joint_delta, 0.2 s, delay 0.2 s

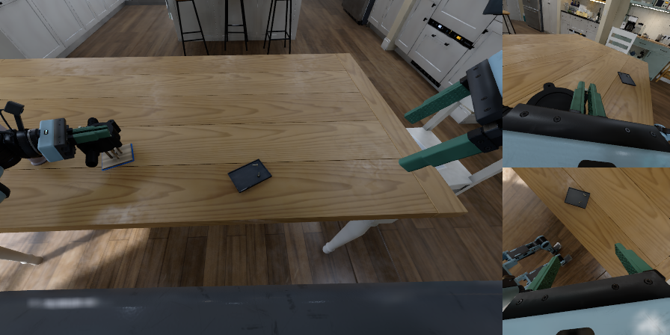R joints 119 71 -57 129 -71 89 2, 404 -251 1049, 22 37 -91, 87 -50 1, 102. L joints 60 58 -23 73 -43 64 -82, 594 394 890, 49 -85 -21, -86 -50 1, 8. Torso joints 361. Base. Head -1 54. Camera 203 -2 1252, 59 -1 -81, -2 -100 0

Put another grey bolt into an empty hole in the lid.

L497492512496486506506492 B500500500
